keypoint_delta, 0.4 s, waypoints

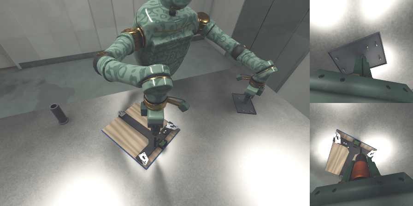R 1 465 317, -1 100 0, 0 0 -100, 35. L 504 628 597, 0 100 0, 66 0 75, 2. Base. Camera 643, 0 73 68, 100 0 0

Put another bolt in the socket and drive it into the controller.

R498499501501500490501500510 L500501500497500497503500503 B500500500
